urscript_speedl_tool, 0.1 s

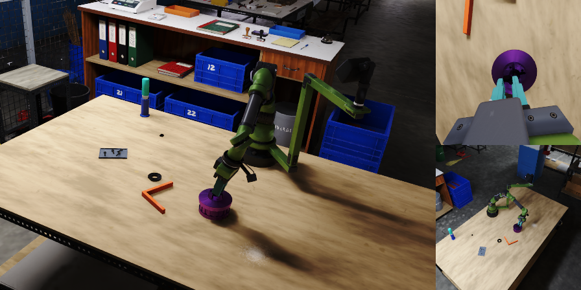R 88 842 1242, -23 96 15, 47 -2 88, 18. Camera 948, 5 47 88, 99 -10 0

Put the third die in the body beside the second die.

speedl(in_tool([-0.016, -0.001, 0.029, -0.03, 0.52, 0.00]), a=5)
rq_move(227)
